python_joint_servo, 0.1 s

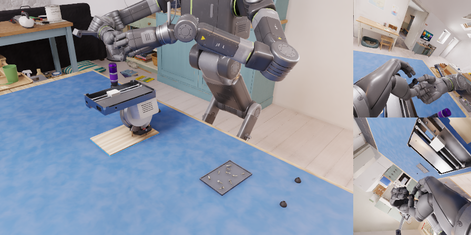R joints 63 37 -65 93 127 -40 117, 505 33 372, 6 91 41, 9 41 -91, 5, tips 18 33 106, 18 62 107, 6 45 64, -10 42 57, -22 41 52. L joints 57 45 -50 108 76 -38 66, 508 39 375, -6 -90 -43, -99 9 -5, 36, tips 15 -21 124, 23 -72 125, 7 -72 125, -10 -40 66, -22 -39 59. Torso joints 345. Base. Camera 1058 834 621, -62 -62 -49, -71 70 0
right.servo_j([1.108, 0.638, -1.138, 1.627, 2.217, -0.694, 2.043])
right.gripper.move(0.005)
right.move_thumb(0.018, 0.033, 0.106)
right.move_index(0.018, 0.062, 0.107)
right.move_middle(0.006, 0.045, 0.064)
right.move_ring(-0.010, 0.042, 0.057)
right.move_little(-0.022, 0.041, 0.052)
left.servo_j([0.988, 0.777, -0.864, 1.881, 1.333, -0.668, 1.157])
left.gripper.move(0.036)
left.move_thumb(0.015, -0.021, 0.124)
left.move_index(0.023, -0.072, 0.125)
left.move_middle(0.007, -0.072, 0.125)
left.move_ring(-0.010, -0.040, 0.066)
left.move_little(-0.022, -0.039, 0.059)
torso.move(0.345)
base.move(0.000, 0.000, 0.000)

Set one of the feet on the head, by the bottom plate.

right.servo_j([1.108, 0.639, -1.138, 1.628, 2.217, -0.693, 2.044])
right.gripper.move(0.000)
right.move_thumb(0.018, 0.036, 0.105)
right.move_index(0.019, 0.058, 0.106)
right.move_middle(0.006, 0.044, 0.064)
right.move_ring(-0.011, 0.042, 0.056)
right.move_little(-0.021, 0.041, 0.052)
left.servo_j([0.987, 0.760, -0.872, 1.879, 1.302, -0.669, 1.177])
left.move_thumb(0.015, -0.022, 0.124)
left.move_index(0.024, -0.072, 0.125)
left.move_middle(0.007, -0.073, 0.125)
left.move_little(-0.021, -0.039, 0.060)
